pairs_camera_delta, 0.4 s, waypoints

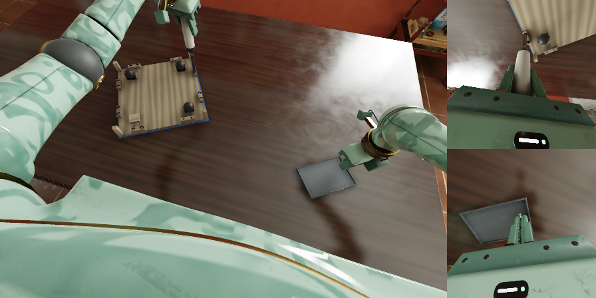R 357 47 565, 0 44 90, 96 -26 12, 3. L -108 -370 595, 15 16 98, -89 -40 20, 30. Base. Camera 1321, 0 -44 -90

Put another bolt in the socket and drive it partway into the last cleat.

R: position x=+0 y=+0 z=+0 rotation rx=+0.0 ry=+0.0 rz=+0.0 grip=+3 | L: position x=+0 y=+1 z=+3 rotation rx=+0.0 ry=-0.1 rz=+0.0 grip=-30
